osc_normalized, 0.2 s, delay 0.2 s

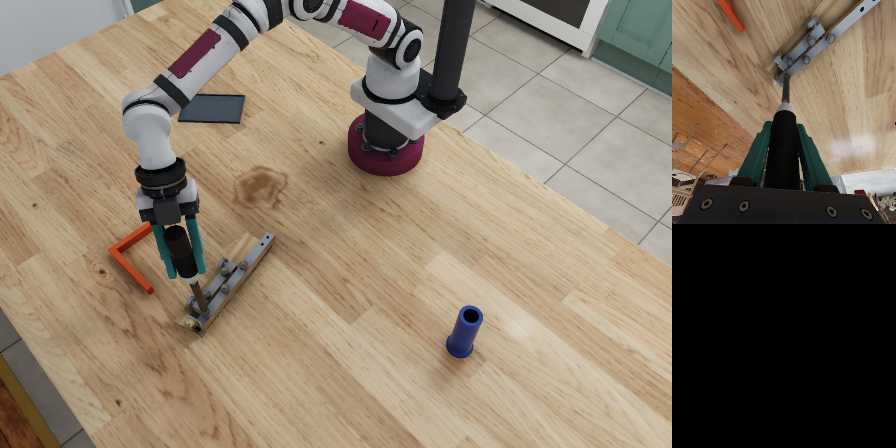R 552 81 194, 21 34 -91, -85 53 0, 33. Camera 710 585 940, -41 -43 -80, -72 69 0

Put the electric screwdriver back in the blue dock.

[-0.124, 0.143, 0.126, -0.001, 0.000, 0.012, 0.51]
